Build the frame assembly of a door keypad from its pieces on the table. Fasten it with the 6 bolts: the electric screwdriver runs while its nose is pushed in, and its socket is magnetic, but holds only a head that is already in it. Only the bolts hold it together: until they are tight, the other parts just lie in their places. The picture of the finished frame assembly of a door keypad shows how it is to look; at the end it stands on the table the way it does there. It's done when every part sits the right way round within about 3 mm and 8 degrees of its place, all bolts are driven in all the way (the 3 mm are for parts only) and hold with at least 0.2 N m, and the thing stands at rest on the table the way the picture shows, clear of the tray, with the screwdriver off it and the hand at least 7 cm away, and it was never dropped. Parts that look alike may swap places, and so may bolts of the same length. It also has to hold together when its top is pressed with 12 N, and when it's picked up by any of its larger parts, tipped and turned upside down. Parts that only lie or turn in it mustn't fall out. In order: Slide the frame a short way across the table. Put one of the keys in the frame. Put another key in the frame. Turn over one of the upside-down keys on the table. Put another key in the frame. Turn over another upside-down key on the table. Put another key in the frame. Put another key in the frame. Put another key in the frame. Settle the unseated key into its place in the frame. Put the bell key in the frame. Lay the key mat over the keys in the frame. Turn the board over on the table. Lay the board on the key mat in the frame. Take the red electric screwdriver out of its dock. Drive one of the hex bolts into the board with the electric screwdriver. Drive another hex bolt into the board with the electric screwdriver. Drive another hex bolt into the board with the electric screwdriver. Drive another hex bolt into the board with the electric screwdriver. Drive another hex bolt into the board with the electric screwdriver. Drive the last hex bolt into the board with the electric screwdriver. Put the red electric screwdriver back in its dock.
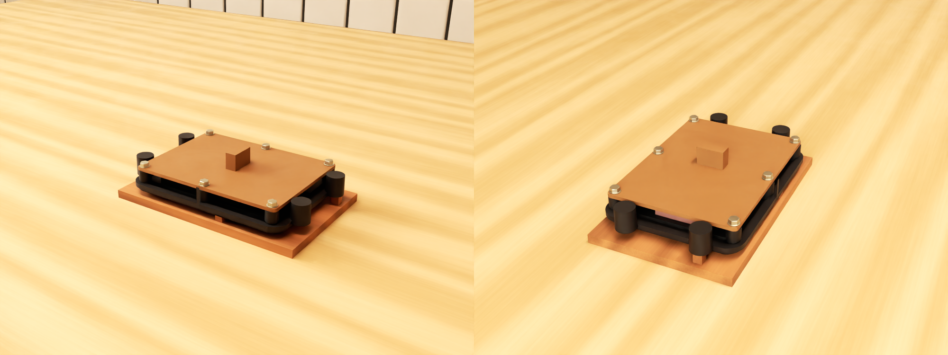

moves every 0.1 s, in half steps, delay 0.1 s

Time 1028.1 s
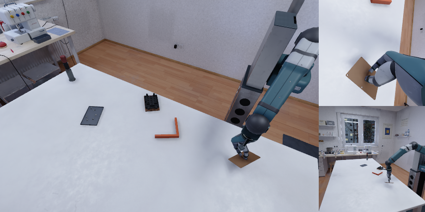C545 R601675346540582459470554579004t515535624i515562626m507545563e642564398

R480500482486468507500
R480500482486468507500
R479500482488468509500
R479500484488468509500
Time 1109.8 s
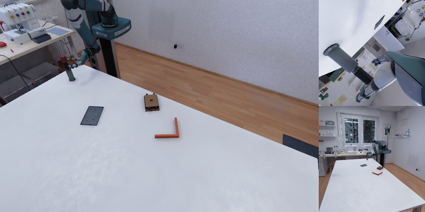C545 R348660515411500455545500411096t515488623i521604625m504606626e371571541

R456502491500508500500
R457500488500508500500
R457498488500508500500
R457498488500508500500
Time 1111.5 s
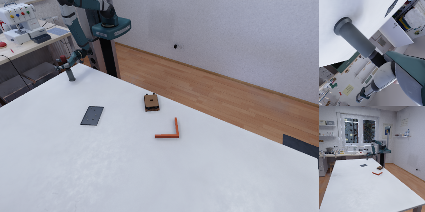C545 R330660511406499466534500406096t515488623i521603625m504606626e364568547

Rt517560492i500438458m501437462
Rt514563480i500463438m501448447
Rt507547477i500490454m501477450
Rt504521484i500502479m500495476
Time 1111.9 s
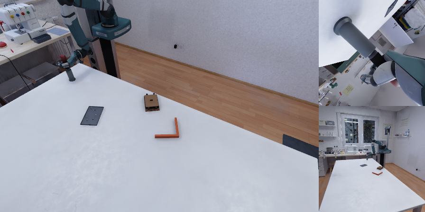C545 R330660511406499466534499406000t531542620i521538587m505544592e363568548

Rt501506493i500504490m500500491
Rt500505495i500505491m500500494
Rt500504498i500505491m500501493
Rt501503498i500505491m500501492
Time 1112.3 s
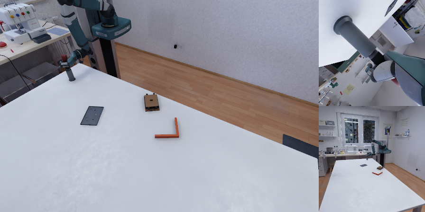C545 R329659511406500466534499406000t534561604i521539570m505538571e363567548

Ri500506490
Rt500503498m501502492
R508496499503498501500i500507490m501503492
R508486499i500508489m501503491
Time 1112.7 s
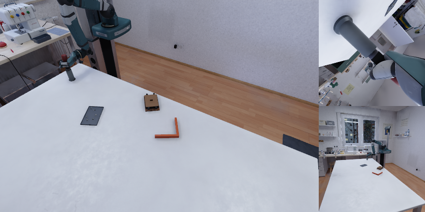C545 R329659511406500466534499406000t535563603i520538568m505537568e363567548

R508472499m500504492
R508460497m500505492
R508448497i500509490
R505436496m500506492
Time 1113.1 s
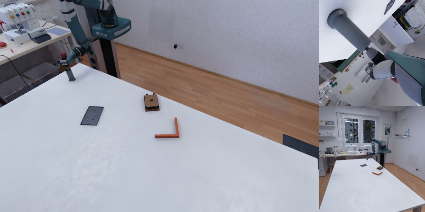C545 R329654511406500466534500406000t535564603i520538567m505537566e365562550

R504430499m500507492
R503430501
R503436501m501508492
R501446502499500498500
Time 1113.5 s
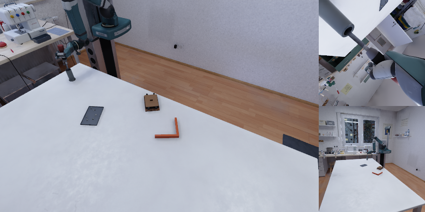C545 R330640511406499466534500406000t535564603i519538566m505537566e371547558

R501462502
Ri501510491
hold
hold
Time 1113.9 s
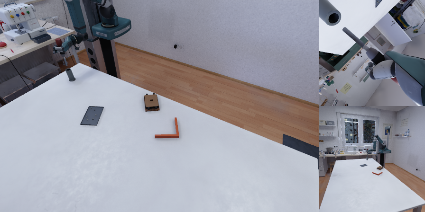C545 R330632511406500466534500406000t535564603i519538567m505537566e375540564

Rm501508493
R500498500
Ri502510491
hold
Rm500508492
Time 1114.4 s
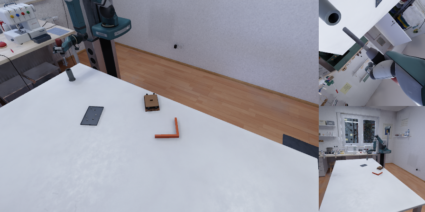C545 R330632511406500466534500406000t535564603i520538567m506538567e375540564

hold
hold
hold
hold
hold
hold
hold
hold
hold
Ri501509490
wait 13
Ri500510491
hold
hold
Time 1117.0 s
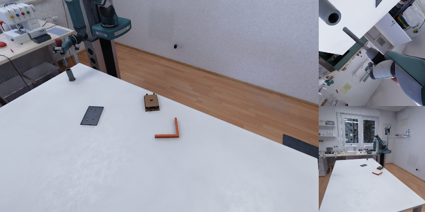C545 R330632511406499466534500406000t535564603i520538567m505538567e374540564

hold
hold
hold
Ri502509490
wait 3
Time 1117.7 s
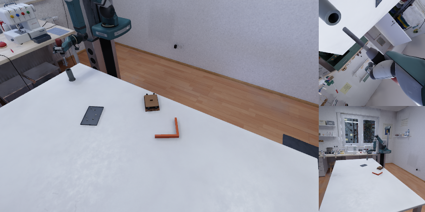C545 R330632511406499466534500406000t535564603i520538567m505538567e375540564

hold
Rm501508492
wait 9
Rm500507491
hold
hold
Ri501510491
hold
Rm501508492
hold
hold
hold
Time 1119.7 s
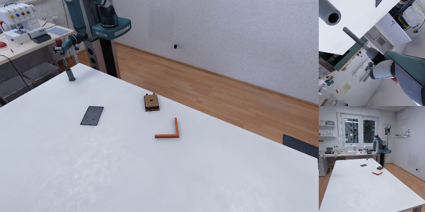C545 R330632511406499466534500406000t535564603i520538567m506537566e374540564

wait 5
R499500498501500497500
R501504480505498496500m500508493
R506508457508494493500
R508514435511490490500
R513518421513488489500
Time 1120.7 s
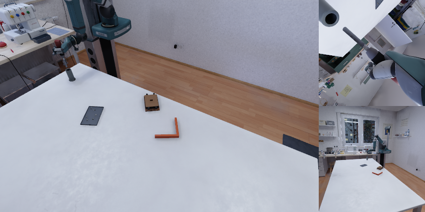C545 R330633506407503464536502407000t535564603i520538567m505538567e376540564

R520518414515488488500
R525518412517488487500
R530518412517486489500
R535520410517486489500m500508492
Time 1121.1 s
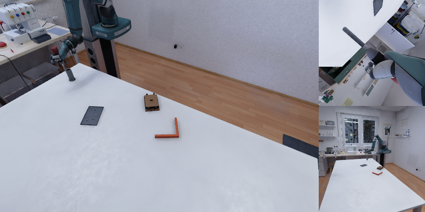C545 R333638488411513457544508411000t535564603i520538567m505538567e379540561

R540520411517486489500
R543520414517488489500
R546524417517488489500
R551524418517488489500
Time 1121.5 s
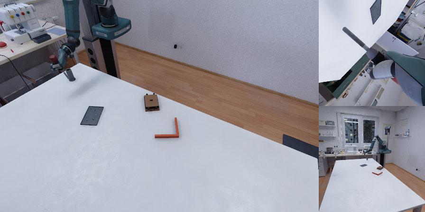C545 R340643469416524452553516417000t535564603i520538567m505538567e383543556

R553524419517488489500
R554522421518488491500
R557524422516488492500
R562524424516488492500m501508492
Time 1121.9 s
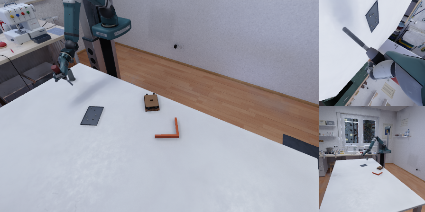C545 R349649452422535449561523424000t535564603i520538567m505538567e387549549

R564524425517488494500
R566522429517488494500
R563520434517490494500
R558518443515490494500
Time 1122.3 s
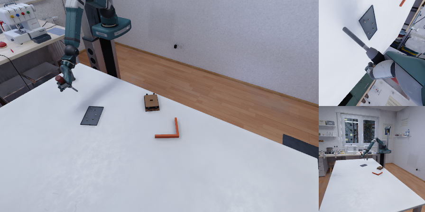C545 R361655435428545447568529432000t535564603i520538567m506538567e391557542

R552514455511492496500
R543510467508494497500
R527504481505496496500
R514502493
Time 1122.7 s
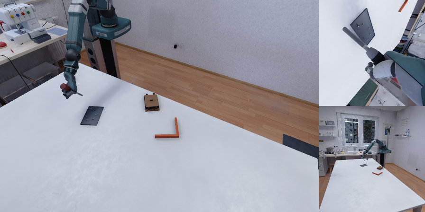C545 R371659425432551448572533439000t535564603i520538567m506538567e395565537

Rm500507491
hold
hold
hold
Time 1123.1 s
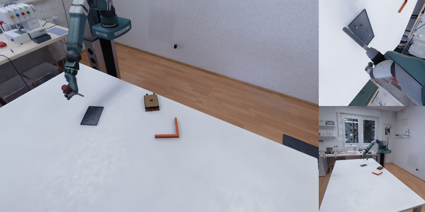C545 R372659424432552448572533440000t535564603i520538567m505538566e396566536

hold
Rm501508492
hold
R506498500500498500500 B500500507
R527498499500496500500 B500500521
R554498497502492499500 B500500533
R559498501502492499500 B500500533
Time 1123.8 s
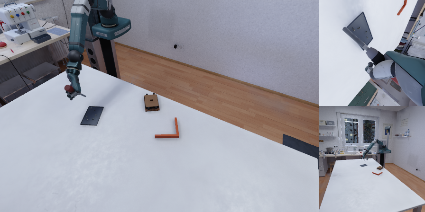C545 R380659423435552445575533443000t535564603i520538567m506538566e399566536

R530498501 B500500521
R479498500499504498500 B505500505
R444498498499508498500 B517500494
R442500499502508499500 B533500489
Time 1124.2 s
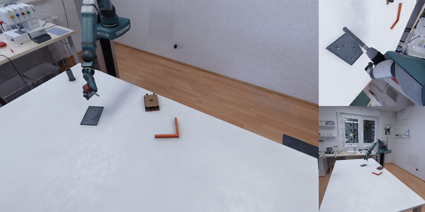C545 R398659423440552439580533450000t535564603i520538567m506538566e407565537

R458500499502506499500 B546499486
R469500500500506500500 B552499483
R478498502 B552499484
R490498503i501509490m500508493 B547499486
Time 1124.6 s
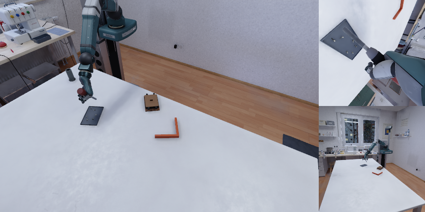C545 R395659416434552446574534442000t535564603i520538567m506538566e415566529

R504498501 B535500489
R513498500 B520500494
R519496500501496497500
R519496500
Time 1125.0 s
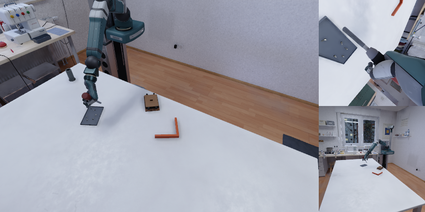C545 R403659409432552448572534440000t535564603i520538567m505538567e426566522

R519498500
R516498499500498500500
hold
R504498501
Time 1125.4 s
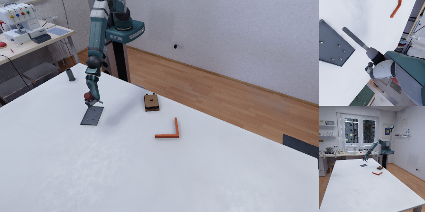C545 R406659409433552447573534441000t535564603i520538567m505538567e428566521

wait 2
Rm500508492
hold
R500498500
hold
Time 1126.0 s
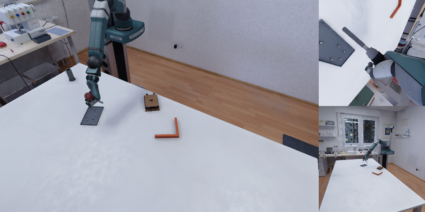C545 R406659409433552446573534441000t535564603i520538567m505538567e428566521

Rm501508492
R503498501
hold
hold
hold
hold
Ri501509491
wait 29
Rm500507491
hold
hold
Rm500508492
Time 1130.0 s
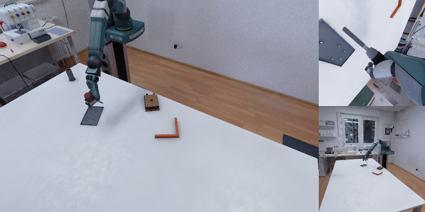C545 R406659409433552447573534441000t535564603i520538567m505538566e428566521

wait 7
Ri502509491
hold
Rm501508493
hold
hold
hold
Ri501509491
hold
hold
hold
hold
hold
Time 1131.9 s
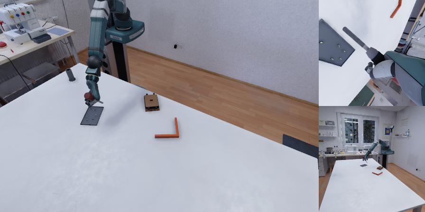C545 R406659409433552447573534441000t535564603i520538567m506538567e428566521

hold
Rm500508492
Ri500509491
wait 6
Ri502509491
hold
hold
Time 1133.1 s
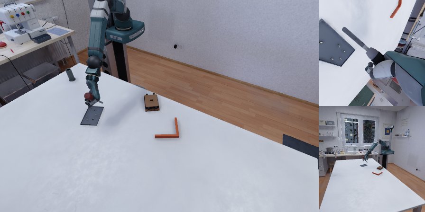C545 R406659409433552447573534441000t535564603i520538567m505538567e428566521

hold
hold
Rm501508492
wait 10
Ri501509491
hold
hold
hold
Rm500507491
hold
hold
hold
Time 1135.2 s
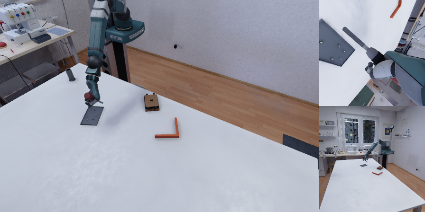C545 R406659409433552447573534441000t535564603i520538567m505538566e428566521

Rm500508492
Ri500509490
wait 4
Ri502509491
hold
hold
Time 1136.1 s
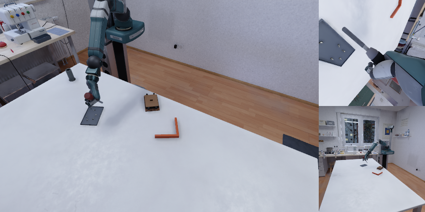C545 R406659409433552447573534441000t535564603i520538566m505538566e428566521

hold
Rm501508493
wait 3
R502500499502500499500
R491516493510500499500
R477534483518502498500
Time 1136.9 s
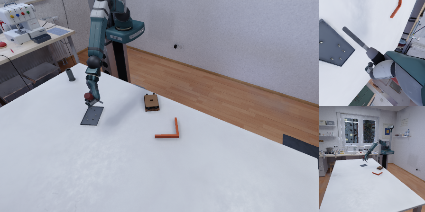C545 R406659409433552447573534441000t535564603i520538567m506538567e428566521

R467552473527504497500
R464560470530504496500
R466558476528502496500
R473550482520502497500
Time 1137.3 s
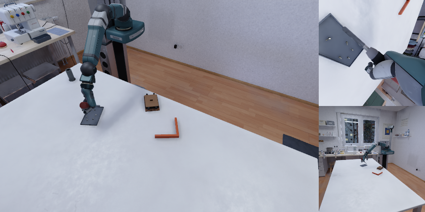C545 R399670404433562459573543447000t535564603i520538567m506538567e424582516

R483536489512502498500
R494524496506500498500
R499518498502500499500
R499518498
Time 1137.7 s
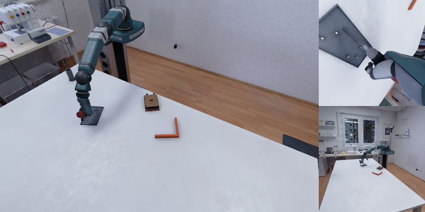C545 R395680402433567467573548451000t535564603i520538567m506538567e422602514

R502518499
R504516501i501510491
R502516499m500508492
R499516498
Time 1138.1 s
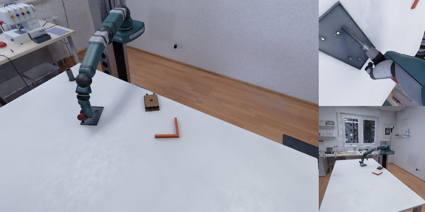C545 R395683402433567467573548451000t535564603i520538566m506538567e422608514

R497512497
R497508497m501507491
hold
R497506497
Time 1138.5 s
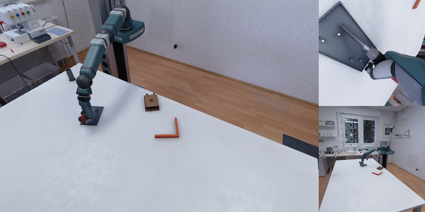C545 R395685402434568468573549452000t535564603i519538566m505539567e422612514

hold
R498504494i502510492
hold
R496504495
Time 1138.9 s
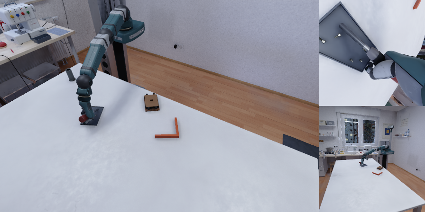C545 R395686402434568468573549452000t535564603i519538566m505539567e423612514

Rm501507490
R496506495
hold
hold
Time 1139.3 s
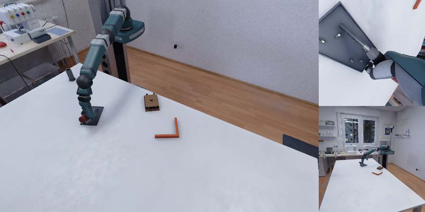C545 R395686402434568468573549452000t535564603i520538566m505539567e423613514

hold
R494506496m502507490
hold
R494506496i502510493
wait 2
R494508494m501507490
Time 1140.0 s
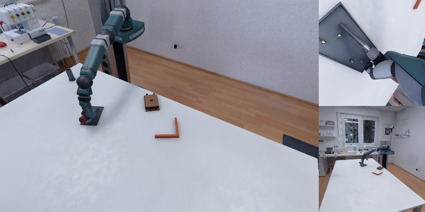C545 R395686402434568469573549452000t535564603i520538566m506539567e423613514

Ri502510493
hold
hold
R494508494
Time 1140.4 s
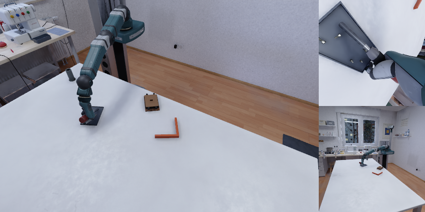C545 R395686402434568469573549452000t535564603i520538566m506539567e423614514

hold
R494502494
R494492494
R495484493m500507489
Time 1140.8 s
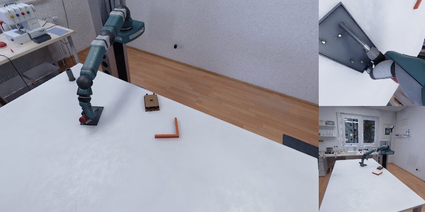C545 R395686402434568469573549452000t535564603i520538566m506539567e423615514

R495480493i502510493
R495476493
R496472495
R499480498
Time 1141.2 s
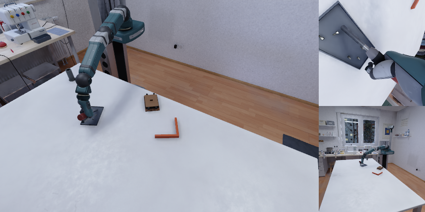C545 R394682401433567467573548451000t535564603i520538567m505538566e422608514

hold
Rm500507490
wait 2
Rm501507491
hold
Ri501509492
hold
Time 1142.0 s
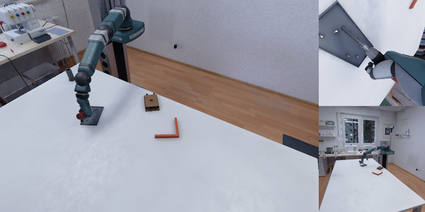C545 R394680401433567467573548451000t535564603i521539567m506538566e422606514

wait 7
Rm500508491
Ri501509491
hold
hold
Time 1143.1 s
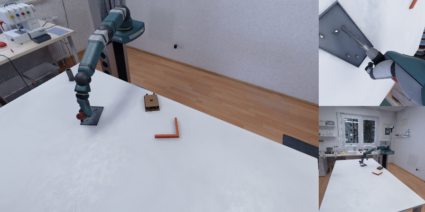C545 R394680401433567467573548451000t535564603i520538567m505538566e422606514

Rm500508492
hold
hold
hold
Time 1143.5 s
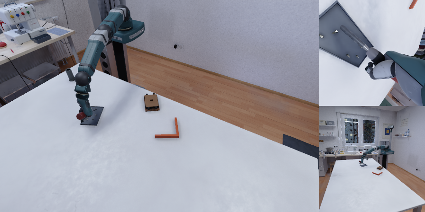C545 R394680401433567467573548451000t535564603i520538566m505539566e422606514

Ri502509492
hold
hold
Rm501507491
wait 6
R503496501
R503488503494500500500i501509491
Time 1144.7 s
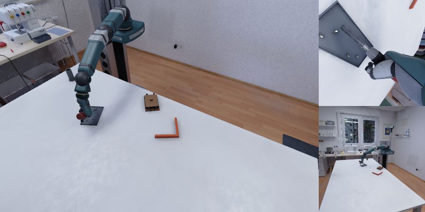C545 R394680401433567467573548451000t535564603i520538566m506538566e422606514

R505480507484500501500
R505472513476500504500
R505468520470500504500
R506466523466500506500
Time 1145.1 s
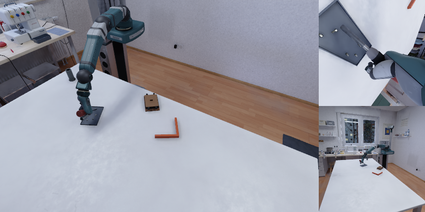C545 R394677402432561460572544446000t535564603i520538566m506538566e422591515

R507466525465500504500
R509468525465500504500
R509470525466500506500
R507472527466500506500
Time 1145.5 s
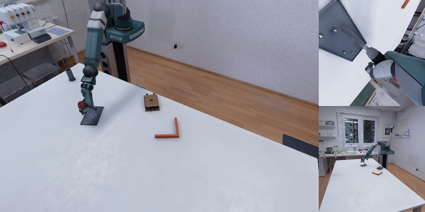C545 R395669407430546446570531435000t535564603i520538566m506538566e423576518

R506474530466500506500
R505478532466500506500
R505480532464500506500
R504482535466500506500
